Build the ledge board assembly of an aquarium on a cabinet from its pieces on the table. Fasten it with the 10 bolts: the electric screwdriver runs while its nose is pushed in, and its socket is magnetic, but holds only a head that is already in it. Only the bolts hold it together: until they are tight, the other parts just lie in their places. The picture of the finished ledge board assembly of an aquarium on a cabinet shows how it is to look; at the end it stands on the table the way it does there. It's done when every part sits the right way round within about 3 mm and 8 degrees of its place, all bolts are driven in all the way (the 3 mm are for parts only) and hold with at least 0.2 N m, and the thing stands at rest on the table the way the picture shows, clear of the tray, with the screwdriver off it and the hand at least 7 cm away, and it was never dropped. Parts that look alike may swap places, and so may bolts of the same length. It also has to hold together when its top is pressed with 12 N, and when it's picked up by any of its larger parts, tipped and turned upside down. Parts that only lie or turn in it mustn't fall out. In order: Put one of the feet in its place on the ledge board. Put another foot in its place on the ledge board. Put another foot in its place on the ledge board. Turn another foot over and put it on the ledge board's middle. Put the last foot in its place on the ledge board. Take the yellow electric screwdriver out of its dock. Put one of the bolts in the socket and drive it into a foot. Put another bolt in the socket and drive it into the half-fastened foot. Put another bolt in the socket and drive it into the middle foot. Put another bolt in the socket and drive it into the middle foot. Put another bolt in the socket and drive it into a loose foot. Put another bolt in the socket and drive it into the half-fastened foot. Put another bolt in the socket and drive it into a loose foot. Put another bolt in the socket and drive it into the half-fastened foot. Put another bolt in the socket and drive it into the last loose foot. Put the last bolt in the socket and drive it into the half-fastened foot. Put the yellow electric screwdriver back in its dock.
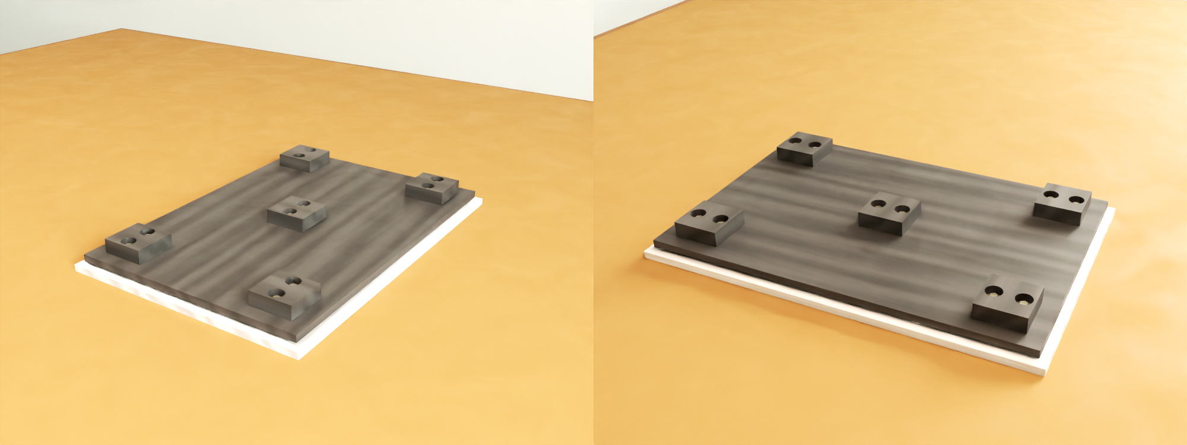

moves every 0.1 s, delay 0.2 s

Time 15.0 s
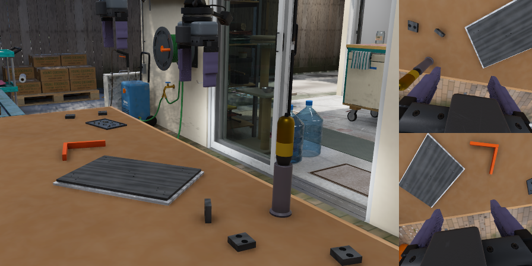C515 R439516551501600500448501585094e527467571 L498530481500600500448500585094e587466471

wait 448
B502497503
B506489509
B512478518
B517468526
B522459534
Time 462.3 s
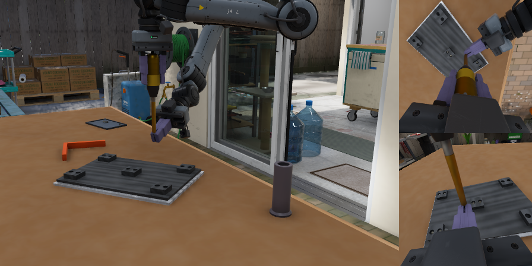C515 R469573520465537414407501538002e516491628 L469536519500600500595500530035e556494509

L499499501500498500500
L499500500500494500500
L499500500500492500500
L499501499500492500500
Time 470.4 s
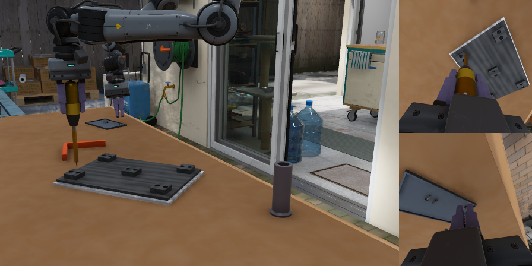C515 R420590656512592464599491512007e465476672 L420552505501600499591500542035e509498503

hold
hold
hold
hold
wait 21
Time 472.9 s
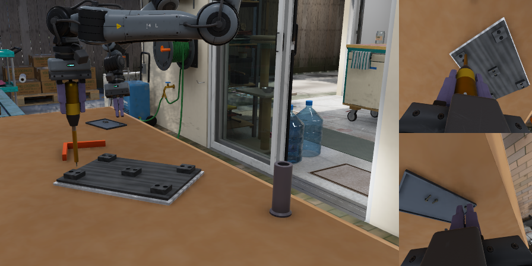C515 R420590656512592464599491512007e465476672 L420552505501600499591500542035e509498503

hold
hold
hold
hold
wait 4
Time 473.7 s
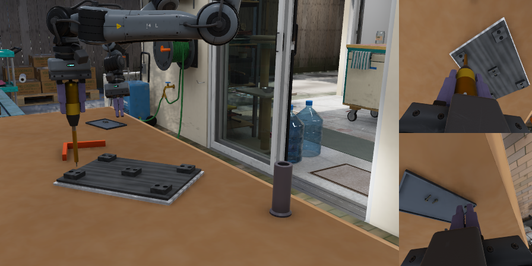C515 R420590656512592464599491512007e465476672 L420552505501600499591500542035e509498503

hold
hold
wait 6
R500501496 L502500496
R501502490 L504501491
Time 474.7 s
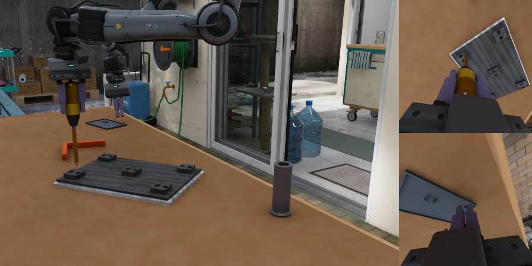C515 R420590656512592464599491512007e465476672 L420552505501600499591500542035e509498503

R502504484 L506502487
R503505480 L506502486
R502505481500501500500 L503503489
R501505486 L501505494
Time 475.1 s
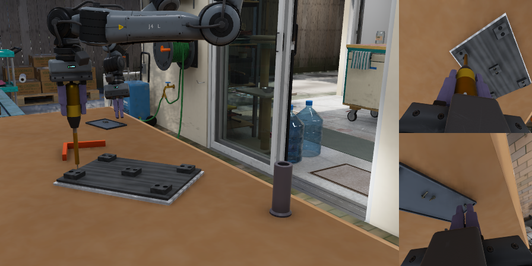C515 R421591650512592464599491512007e467478671 L422553500501600499591500542035e511498502

R500505492 L500504498
R500506497 L499502500
R500506500
hold
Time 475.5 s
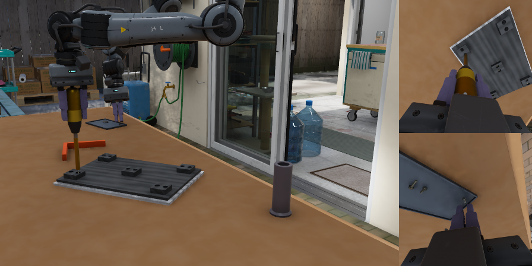C515 R421593646512592464599491511007e467480668 L422555498501600499591500542035e511498501

R500502501 L499500500
R500502501 L499500499
L500500498
R500501500 L501500498
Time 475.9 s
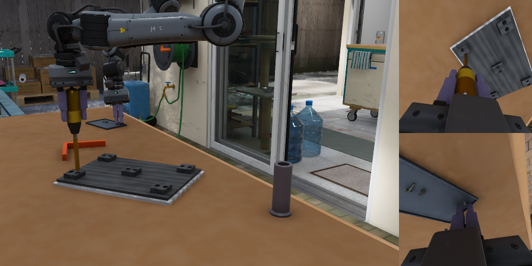C515 R422595646512592464599491511007e466480668 L422555498501600499591500542035e511498501

R501502500 L502500499
R501502500 L502500501
L500499502
L498499502
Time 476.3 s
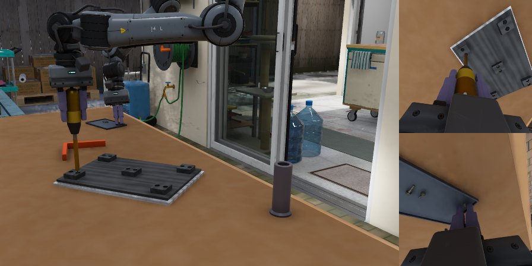C515 R421595646512592464599491511007e466480667 L422555498500600500591500542035e512498501

L498499500
L498498499
L500498498
L502499497
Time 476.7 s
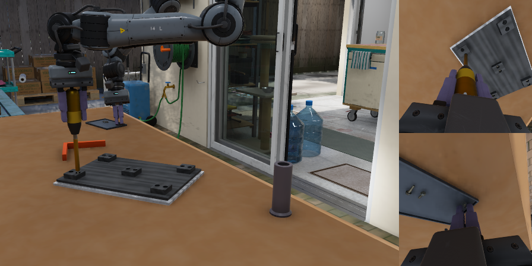C515 R421595646512592464599492511007e466480667 L422556498501600499591500542035e511498501

L502500498
L500501501
L499500502
hold
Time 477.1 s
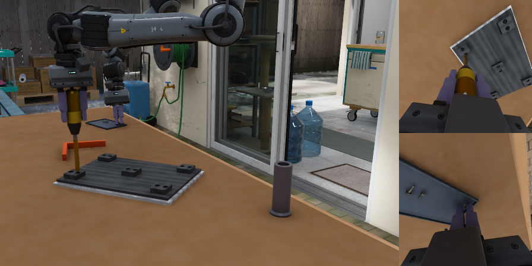C515 R421595646512592464599492511007e466480667 L422556498500600500591500542035e512498501

hold
R501502500500500500493
hold
hold
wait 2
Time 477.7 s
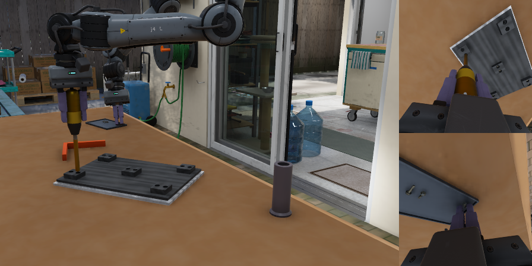C515 R421595646512592464599492512007e466480667 L422556498501600499591500542035e511498501

hold
hold
hold
hold
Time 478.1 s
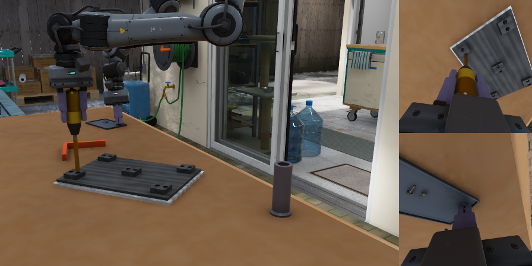C515 R421595646512592464599492512002e466480667 L422556498501600499591500542035e511498500

hold
hold
hold
hold
hold
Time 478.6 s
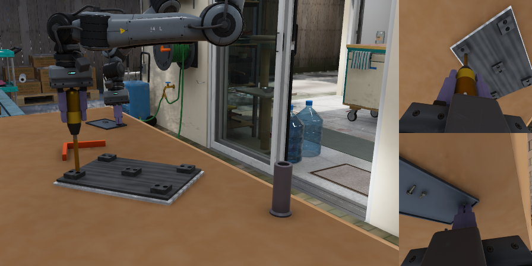C515 R421595646512592464599492512002e466480667 L422556498501600499591500542035e511498501

hold
hold
hold
hold
hold
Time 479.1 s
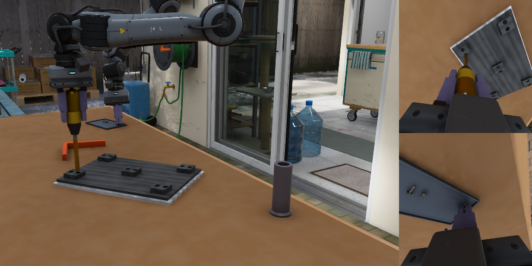C515 R421595646512592464599492512002e466480667 L422556498501600499591500542035e511498501

hold
hold
hold
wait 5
R502497499 L500500500
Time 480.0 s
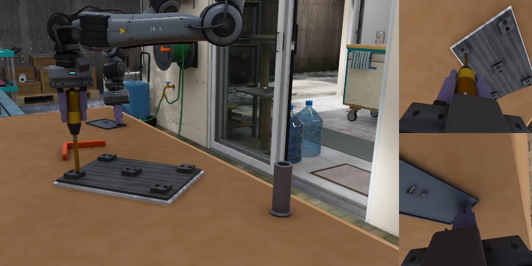C515 R421595646512592464599492512002e466480667 L422556498501600499591500542035e511498501

R502489499 L500501500
R499477499499496502500 L500502500
R498466499497489506500 L500503500
R500467488495484509500 L501503500
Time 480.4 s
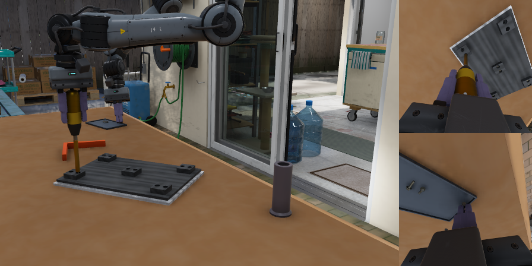C515 R422590646512592464599493514002e470478671 L422557498501600499591500542035e511498500

R505477471495480512500 L501504501
R508488458495477514500 L501505501
R509495454495477514500 L501505501
R508499452495478514500 L502506501
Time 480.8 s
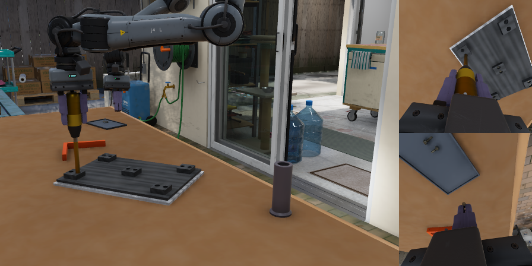C515 R423579635507592461590512542002e477474677 L422558498501600499591500542035e511498500

R509499451495478514500
R510499451495478515500 L502505501
R511499451496478515500
R511500451497479515500 L502505501
